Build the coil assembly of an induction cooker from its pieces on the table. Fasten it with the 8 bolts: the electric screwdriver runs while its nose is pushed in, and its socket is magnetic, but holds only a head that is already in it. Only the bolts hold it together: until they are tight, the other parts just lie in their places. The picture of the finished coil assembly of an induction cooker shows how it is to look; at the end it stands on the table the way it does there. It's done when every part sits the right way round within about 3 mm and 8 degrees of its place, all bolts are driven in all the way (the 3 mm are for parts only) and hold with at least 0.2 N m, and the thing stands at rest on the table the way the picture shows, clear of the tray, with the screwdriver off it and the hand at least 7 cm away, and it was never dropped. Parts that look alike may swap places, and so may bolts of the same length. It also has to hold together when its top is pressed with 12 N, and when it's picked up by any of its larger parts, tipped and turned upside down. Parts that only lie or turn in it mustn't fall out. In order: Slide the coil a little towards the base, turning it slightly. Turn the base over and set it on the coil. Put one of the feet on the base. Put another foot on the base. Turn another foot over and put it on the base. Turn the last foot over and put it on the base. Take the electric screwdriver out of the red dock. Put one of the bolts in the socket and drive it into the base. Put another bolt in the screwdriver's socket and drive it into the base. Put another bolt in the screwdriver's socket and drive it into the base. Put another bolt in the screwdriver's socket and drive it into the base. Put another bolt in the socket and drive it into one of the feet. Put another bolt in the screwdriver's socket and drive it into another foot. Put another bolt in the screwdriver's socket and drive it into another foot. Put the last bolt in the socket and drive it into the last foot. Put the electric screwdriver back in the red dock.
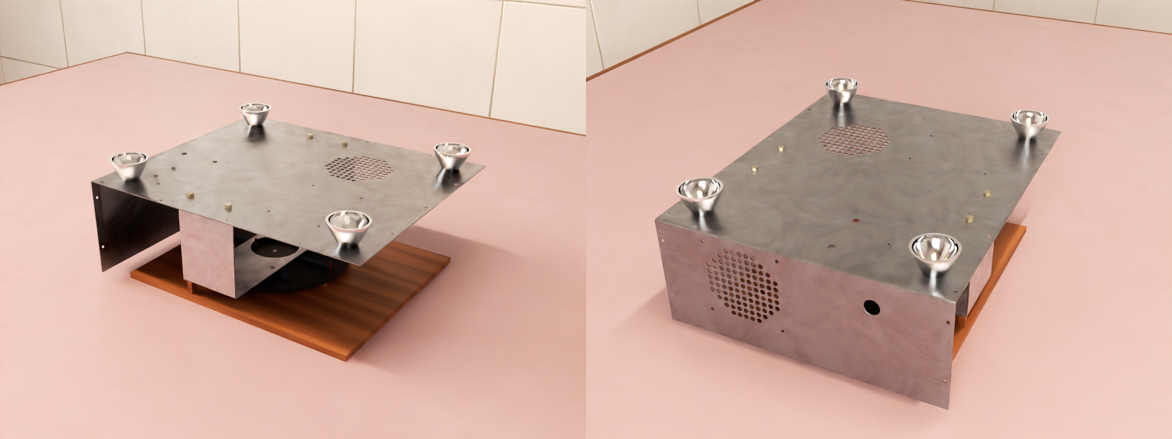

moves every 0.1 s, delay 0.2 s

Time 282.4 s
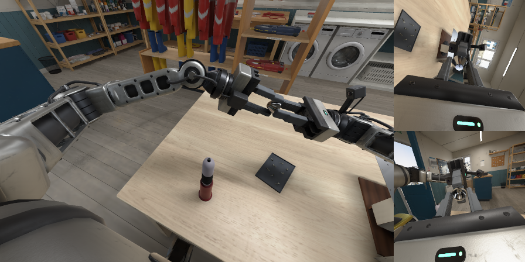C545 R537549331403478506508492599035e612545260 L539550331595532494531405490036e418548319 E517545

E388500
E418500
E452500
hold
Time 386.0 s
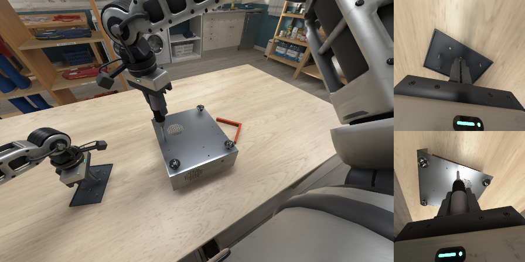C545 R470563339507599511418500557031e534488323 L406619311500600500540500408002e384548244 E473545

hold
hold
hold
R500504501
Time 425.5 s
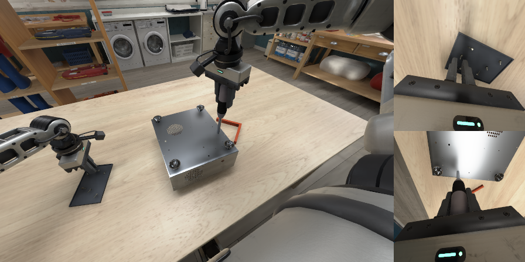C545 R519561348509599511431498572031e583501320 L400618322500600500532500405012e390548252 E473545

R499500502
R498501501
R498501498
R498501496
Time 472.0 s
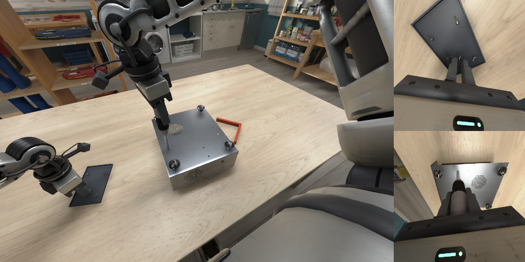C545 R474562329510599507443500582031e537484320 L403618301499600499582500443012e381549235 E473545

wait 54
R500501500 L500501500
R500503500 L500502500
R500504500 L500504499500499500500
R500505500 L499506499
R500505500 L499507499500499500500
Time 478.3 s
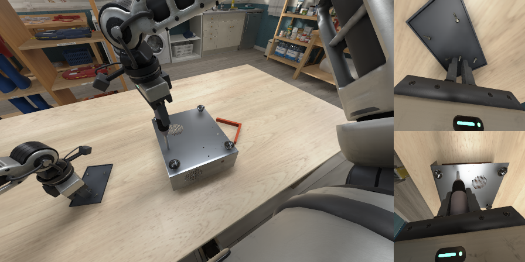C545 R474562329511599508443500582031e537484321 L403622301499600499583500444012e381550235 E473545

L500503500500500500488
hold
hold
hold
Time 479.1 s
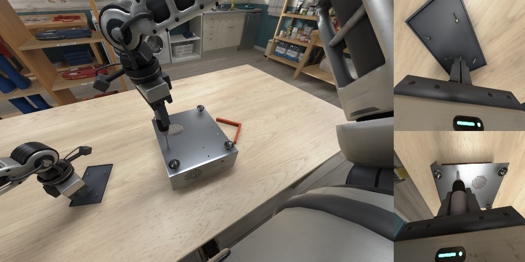C545 R474563329510599508443500582031e536484321 L403622301499600500583500444001e381550235 E473545

hold
hold
R500504500
L499501500
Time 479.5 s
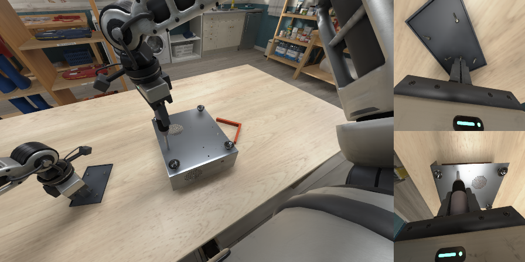C545 R474563329510599508443500582031e536484321 L403622301499600500583500444001e381550235 E473545

L499498500
L499493500
L500488501
L500489501
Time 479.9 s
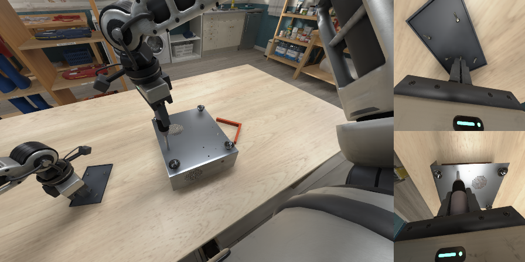C545 R474563329511599508443500582031e537484321 L403621300499600499583500444002e381550235 E473545

R500504500 L500492500
L500496500
hold
hold
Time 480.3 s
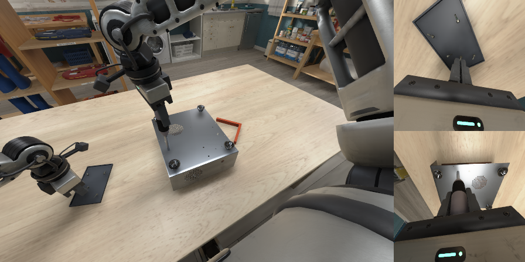C545 R474563329511599508443500582031e536484321 L403617301499600500583501444002e380548234 E473545

R500504501
hold
hold
R500504500
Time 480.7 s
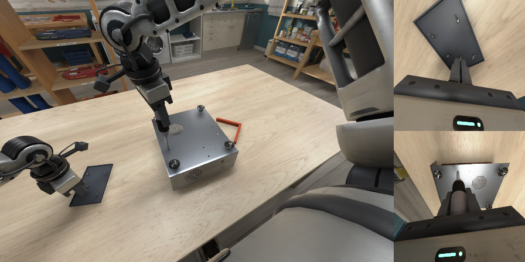C545 R474563329511599508443500582031e536484321 L403617301499600500583500444002e380548234 E473545

hold
R500504500
hold
hold
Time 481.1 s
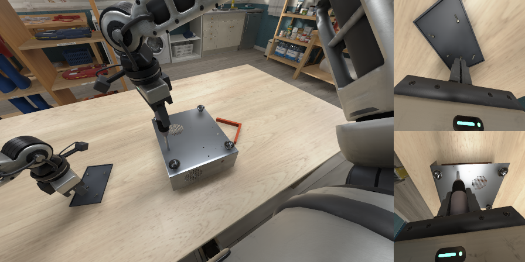C545 R474563329511599508443500582031e536484321 L403617301499600500583500444002e380548234 E473545

R500504500
hold
hold
hold
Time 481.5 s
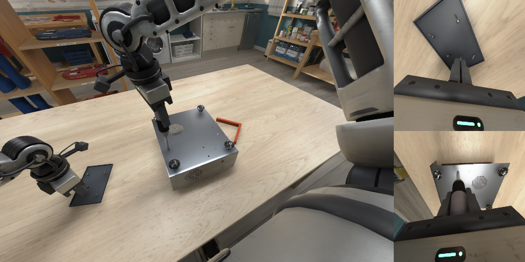C545 R474563329511599508443500582031e536484321 L403617301499600500583500444002e380548234 E473545

hold
hold
hold
hold
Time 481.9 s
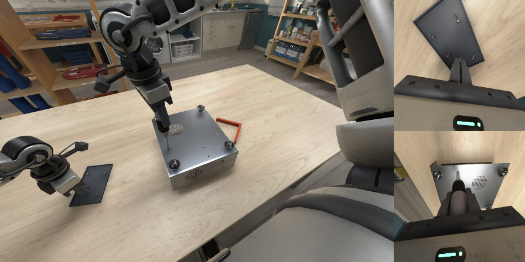C545 R474563329511599508443500582031e536484321 L403617301499600500583500444002e380548234 E473545

hold
hold
hold
hold
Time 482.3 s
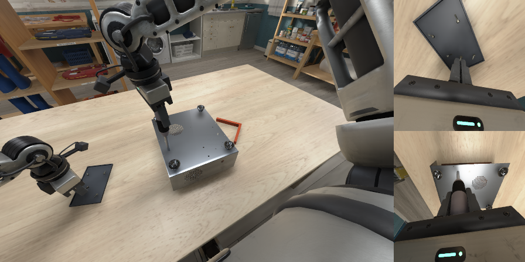C545 R474563329511599508443500582031e536484321 L403617301499600500583500444002e380548234 E473545

hold
hold
hold
hold
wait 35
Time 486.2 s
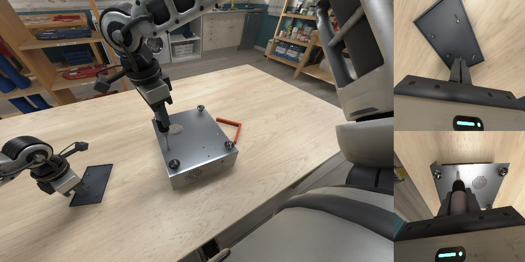C545 R474563329511599508443500582031e536484321 L403617301499600500583500444002e380548234 E473545

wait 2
R500503500
R500500501e500497498 L500500500
R500494500 L500498500500500499500
R499485500 L501493499501500498500
R497473498500499500500 L503486498502501497500
R496462494500498500500 L506477497504503494500
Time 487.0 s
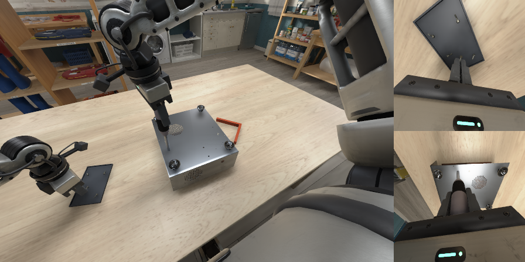C545 R475562329511599508443500582031e536483320 L403616300500600500583500444002e380548234 E473545

R495457491500497500500 L510469495506505490500
R491454487500495500500e498484485 L514462491508506485500
R488454482500494500500 L518459489510507481500
R487456477500493500500 L522459487513509478500
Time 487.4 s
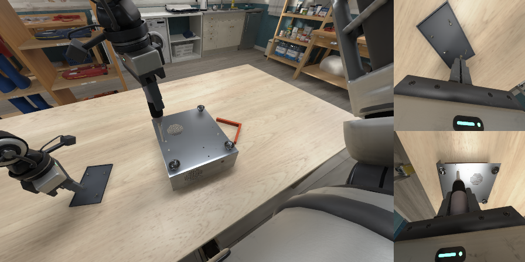C545 R472545326510599508440500580031e538479317 L407605299512599507579495440002e377545228 E473545

R486459473500492500500 L525460487516510476500
R485463470500492500500 L527462486519510474500
R483467467500492500500e485487480 L530464484521510472500
R482473465500491500500 L532466484522510472500
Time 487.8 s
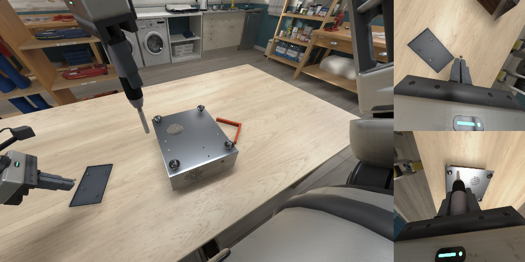C545 R466527316509599509431500573031e534473310 L417587293545586523567485427002e374541213 E473545

R482480465500490500500 L535469486523508473500
R484491467500491500500 L538473490524507473500
R486502470500492500500 L540478494523505475500
R488513474500493500500 L540485499520503479500e503513499
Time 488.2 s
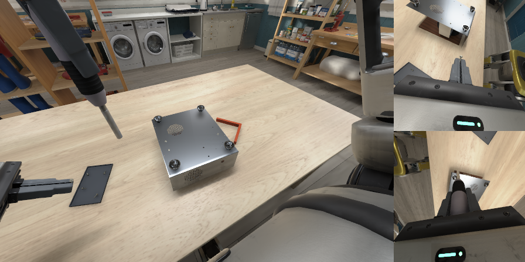C545 R459516301508599510422500562031e527468302 L431573287577550538550488414002e375540196 E473545

R491519480500495500500 L537492503516502484500
R495521488500497500500e494502498 L530497505510501490500
R497519493499498500500 L523500505505501495500
R499512497 L514501504
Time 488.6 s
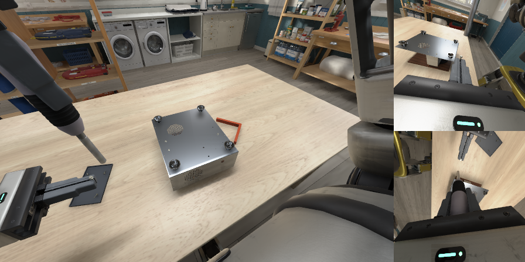C545 R454523290507599512416500555031e521468299 L448567287589515544544499410002e377546194 E473545

R499506500 L507502502501500500500
L502501501
L501500500
hold
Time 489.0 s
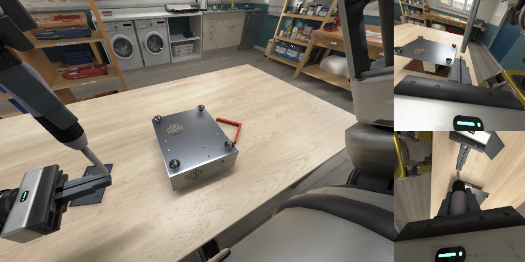C545 R454527289507599511416500554031e520469299 L453567288589511544544501410002e378550198 E473545

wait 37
R500500499
R499502499
R498503499
R499503500
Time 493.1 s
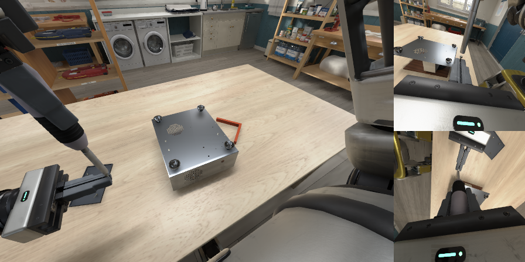C545 R454528289507599511416500554031e520469299 L453567288589512544544501410002e378550198 E473545

R500502501
R500501501
R499501501
hold
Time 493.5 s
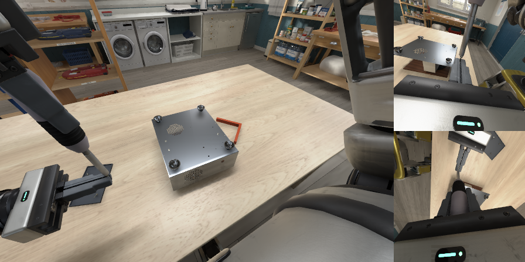C545 R453529289507599511416500554031e519470299 L453567288589512544544501410002e378550198 E473545

R499500499
R500500498
R501500498
R502500499
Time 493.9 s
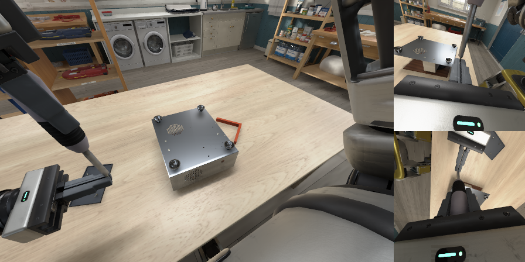C545 R453529289507599511416500554031e519470300 L453567288589512544544501410002e378550198 E473545

hold
R501500501
R500500501500500500500
hold
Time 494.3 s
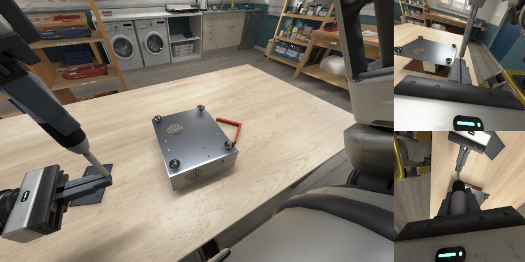C545 R453530289507599511416500554031e520470300 L453567288589512544544501410002e378550198 E473545

R500500500501504500500
R500500500501511500500
R501500500500517500500e499495492
R501500500500520500500
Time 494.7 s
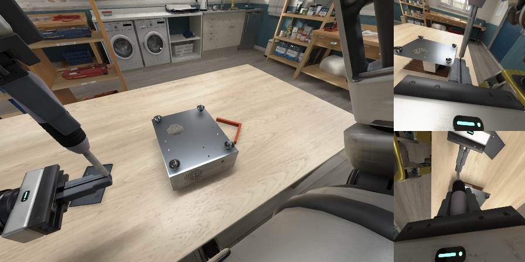C545 R453530289507599511418500558031e520470300 L453567288589512544544501410002e378550198 E473545

R501500499501520500500 L500499500
R500500499501519500500
R500500499501519500500e497502501
R500500499500519500500
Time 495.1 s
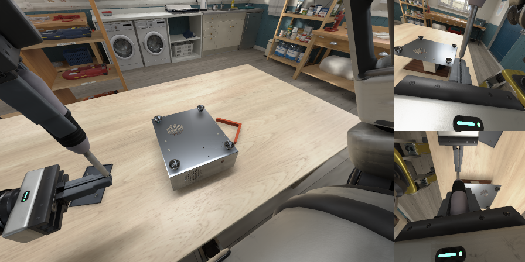C545 R454530289510599508438500579031e519468297 L453567288589512544544501410002e378550198 E473545

R500500500500519500500
R500500499500519500500
R501500499500520500500e500500500
R501500499500520500500e500503506
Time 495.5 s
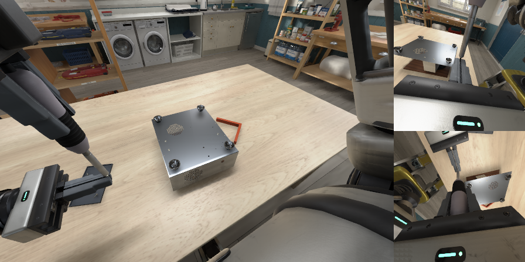C545 R454530289512599505464500593031e518469296 L453567288589512544544501410002e378550198 E473545

R501500499500519500500
R500500499500519500500 L500499500500500499500
R500500499500519500500
R500499499500519500500
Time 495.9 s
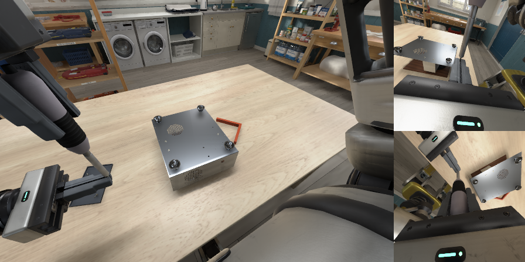C545 R454530288513599501493500600031e518469297 L453567288589512544544501410002e378550198 E473545

R500499500500515500500
R500499500501505500500
R500500500501498500500
R500500500500495500500
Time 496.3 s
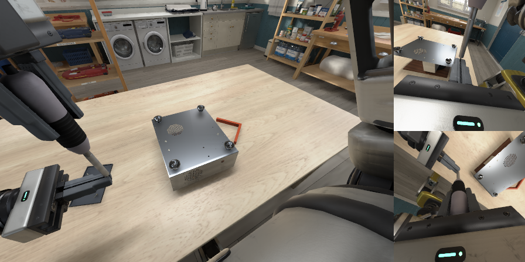C545 R454530288513599498517500599031e518468296 L453567288589511544544501410002e378551198 E473545

R500501501500495500500
R500501501500495500500
R500501500500496500500
hold
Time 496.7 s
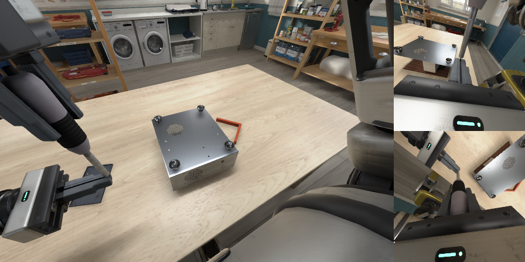C545 R454530288513599499511500599031e518468296 L453567288589511544544501410002e378551198 E473545

hold
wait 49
L500500500500500500514
L500500500500500500510
hold
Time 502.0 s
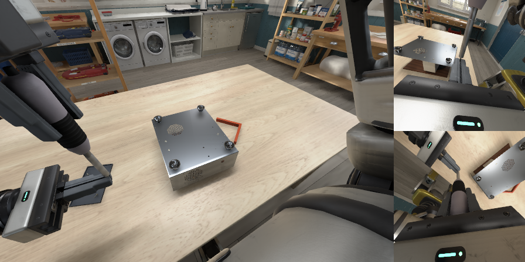C545 R454530288513599499508500600031e518469297 L453567288589512544544501410002e378551198 E473545

hold
R500498500
R501496500 L497500498
R501493501 L493499497499500500500
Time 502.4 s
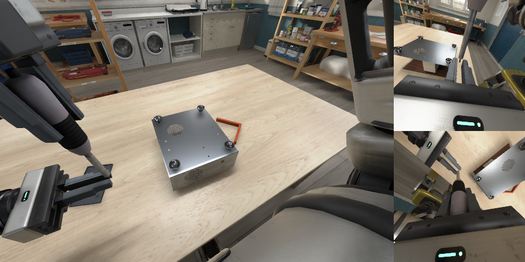C545 R454531288513599499508500600031e518469297 L453567288589512544544501410012e378551198 E473545

R503489504500499500500 L486497496494499500500
R507485508500498500500 L479495496488498501500
R514482514500498500500 L473494496480496501500
R520482519500497500500 L469494498473493501500
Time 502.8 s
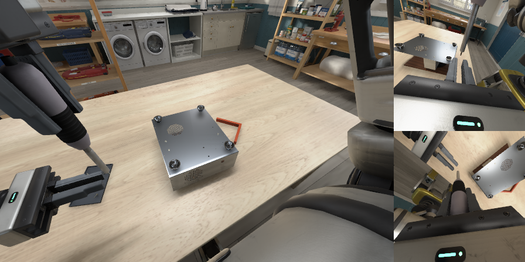C545 R455527289513599499507500600031e519468297 L449566287589514544545495411012e377548196 E473545

R524486524500496500500e524497508 L470496502468491502500
R525491528501495500500 L474500505465489502500
R526496530501495500500 L476503507464486502500
R527499530500495500500 L478506508465484502500
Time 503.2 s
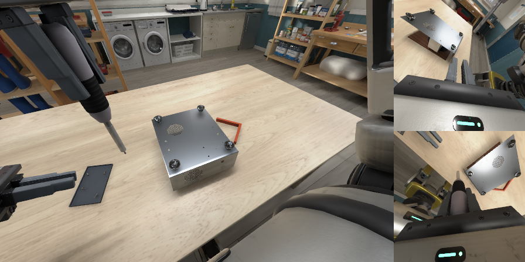C545 R464521298513599500502500600031e528467300 L436564287583535543554461426012e376539192 E473545

R528502530499496500500 L480509509466482503500
R528504530500496500500e526507512 L482512509467481503500
R528506531500495499500 L481513509469478504500
R529507531500495499500 L481514509470476505500
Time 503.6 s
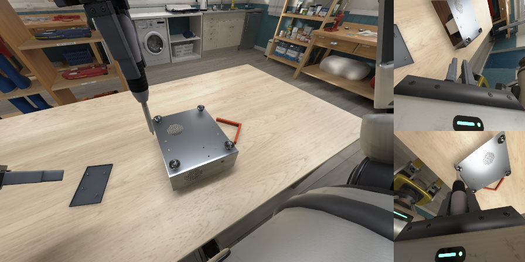C545 R476521312512599501495500600031e540469307 L426567290571559537570435469012e375537198 E473545

R528510532500496500500 L482515510471475505500e498493523
R528513532500496500500 L483516511473474506500
R528514532500495500500e524513509 L483519511475472507500
R528515532501495500500 L483522510476471508500
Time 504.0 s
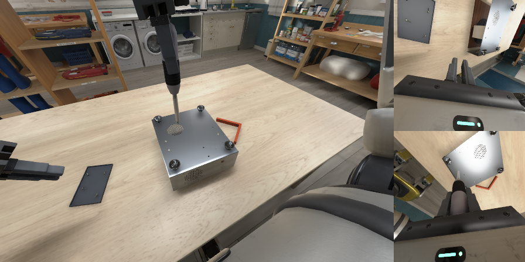C545 R488526326512599502488500599031e551474312 L418574294555579529575439525012e374536207 E473545

R527515531501495500500 L483524510478470509500
R526517530500496500500 L483526510480469510500
R526521530500496500500 L483530510482468511500
R525524529500495500500e517515506 L484533510484468511500e506500528
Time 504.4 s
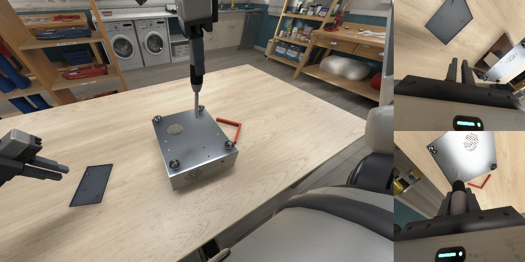C545 R500533340512599503480499598031e561480316 L411584299533593518559465573012e374534218 E473545

R524526527500495500500 L486538509487470512500
R521528524500496500500 L488541508490472512500
R515531520500497499500e510522510 L491542506492477510500
R510531516 L493540504495482507500
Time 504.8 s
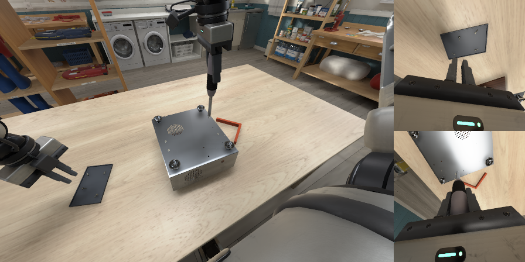C545 R511544352512599503474500596031e569487320 L404599303511599506522492597012e376535230 E473545

R505526511501499500500 L495533502497489505500
R502520505 L498525500499495503500
R501513501 L500516500500498501500
R500507500 L500509500
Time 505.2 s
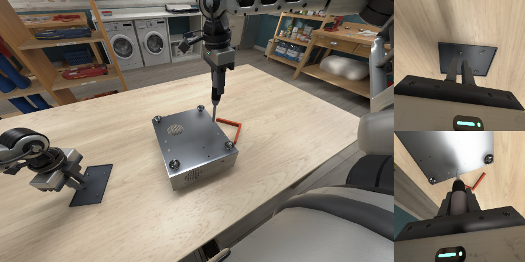C545 R515557358512599504471499596031e572496323 L401615305500600500500500600012e380541238 E473545

L501504500
hold
R500499500
hold
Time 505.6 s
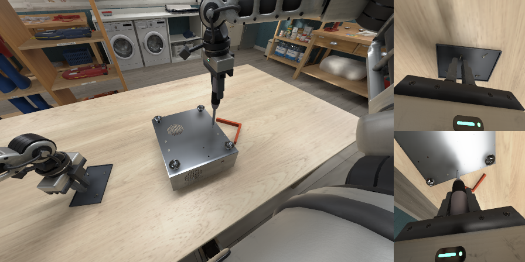C545 R515560358512599505471499596031e572497324 L401619305500600500498500600012e381543239 E473545

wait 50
R500500499
hold
R500501500
Re501507502
hold
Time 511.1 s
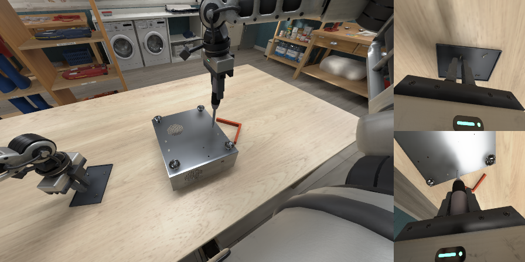C545 R515560358512599505471499596031e572497324 L401619305500600500499500600012e381543239 E473545

R500501500
Re501504502
hold
hold
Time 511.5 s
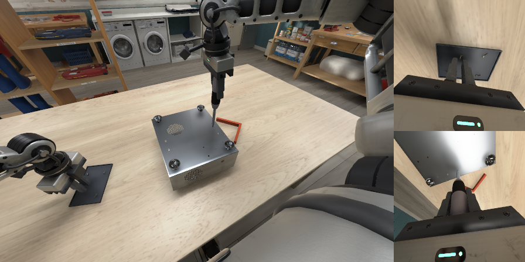C545 R515560359512599505471499596031e573499325 L401618305500600500499500600012e381543239 E473545

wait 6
R500500499
R499500498
hold
R499500499
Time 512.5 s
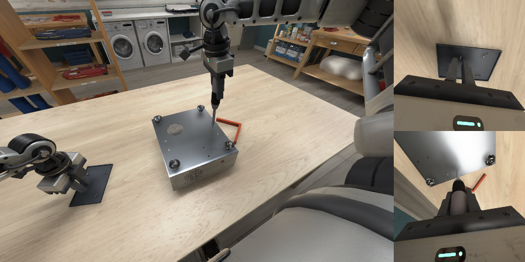C545 R515560358512599505471499596031e573500325 L401619305500600500499500600012e381543239 E473545

R499500499
R500499499
R501498499
R501498500499500501500
